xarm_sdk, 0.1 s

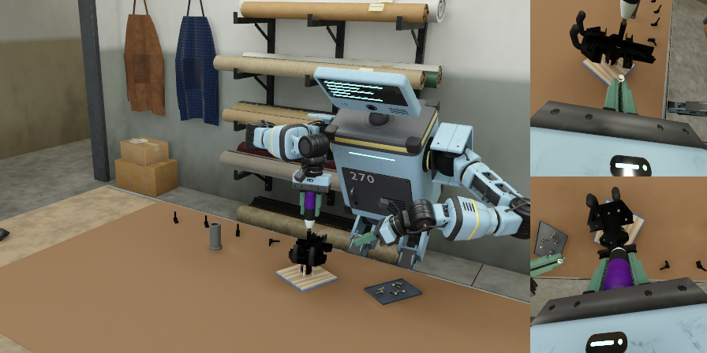R 524 -50 218, 2 0 -100, 26 -97 0, 35. L 487 102 142, 15 -82 -55, -98 -18 0, 4. Base. Camera 1859 638 822, -80 -51 -31, -54 84 2
right.set_servo_cartesian([524.3, -50.2, 217.9, 179.8, -1.3, 15.1])
right.set_gripper_position(267)
left.set_servo_cartesian([486.5, 102.1, 141.8, 179.7, -56.3, -79.6])
left.set_gripper_position(30)
base.move(0.0, 0.0, 0.0)

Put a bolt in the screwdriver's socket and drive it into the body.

right.set_servo_cartesian([524.1, -49.7, 212.2, 180.1, -1.3, 15.1])
right.set_gripper_position(2)
left.set_servo_cartesian([486.7, 102.2, 141.6, 179.7, -56.3, -79.6])
left.set_gripper_position(2)
base.move(-0.1, -0.1, 0.0)
